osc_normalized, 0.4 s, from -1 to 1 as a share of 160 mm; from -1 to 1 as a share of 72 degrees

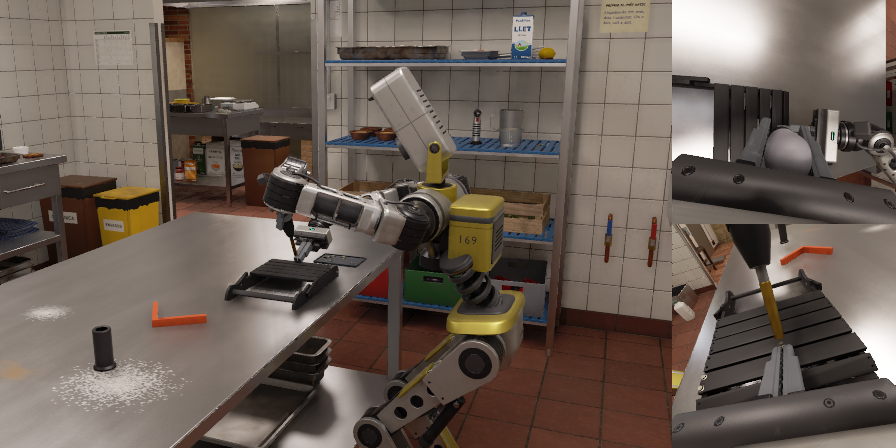R 473 -45 55, 4 89 -46, 100 -4 0, 2. L 485 20 182, 40 -42 -81, -16 -91 39, 34. Base. Camera -442 1716 653, 40 -89 -24, -91 -41 -1

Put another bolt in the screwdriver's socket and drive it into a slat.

[0.000, 0.000, 0.000, 0.000, 0.000, 0.000, 1.00, 0.001, -0.028, -0.039, 0.000, 0.000, 0.000, 0.56, 0.000, 0.000, 0.000]
